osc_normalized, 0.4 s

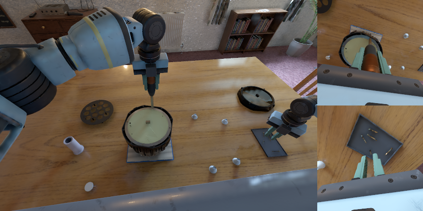R 387 -562 65, 0 0 -100, -75 -66 0, 16. L 541 -30 288, 1 0 -100, 0 -100 0, 30. Base. Camera 148 -9 627, 65 -8 -75, -12 -99 0

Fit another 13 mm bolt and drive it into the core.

[0.000, 0.000, 0.000, 0.000, 0.000, 0.000, 0.70, -0.001, 0.004, -0.015, 0.000, 0.000, 0.000, 1.00, 0.000, 0.000, 0.000]
